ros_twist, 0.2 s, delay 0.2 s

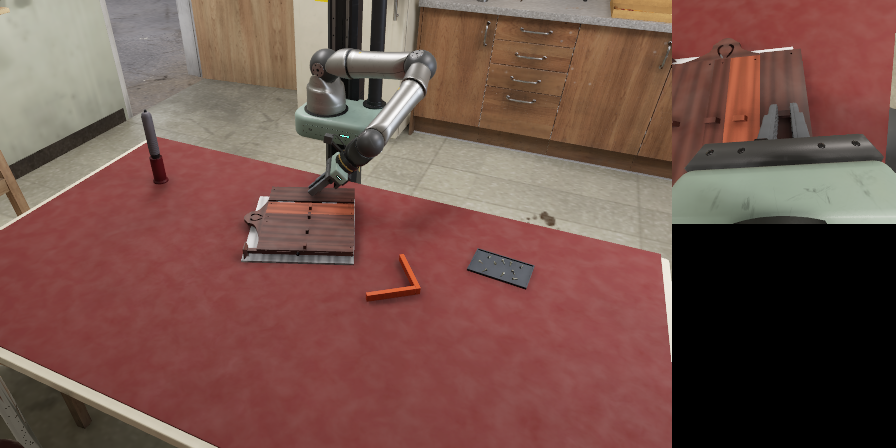R 529 183 814, 27 -67 -69, -93 -37 -1, 17. Base. Camera 1685 772 1616, -74 -33 -58, -41 91 0

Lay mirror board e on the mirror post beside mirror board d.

twist: {linear: {x: 0.005, y: 0.000, z: -0.003}, angular: {x: 0.00, y: 0.00, z: 0.00}}
gripper: {position: 0.000}
cmd_vel: {linear: {x: 0.000, y: 0.000}, angular: {z: 0.00}}
